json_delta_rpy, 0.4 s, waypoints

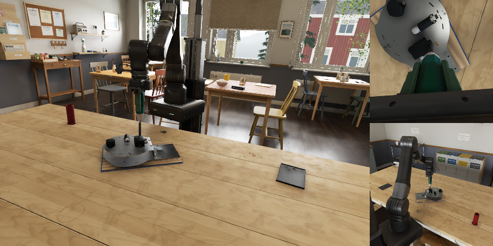R 570 186 968, 0 -2 -100, -91 -41 1, 31. Base. Camera 1214 813 1227, -80 -50 -34, -55 84 5

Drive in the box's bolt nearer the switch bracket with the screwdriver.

{"arm": {"position": {"x": 0.1, "y": 0.0, "z": 1.0}, "rotation": {"roll": 0.0, "pitch": -0.2, "yaw": 0.0}, "grip": 0.19}, "base": {"forward": 0.0, "left": -0.2, "turn_left": 0.0}}
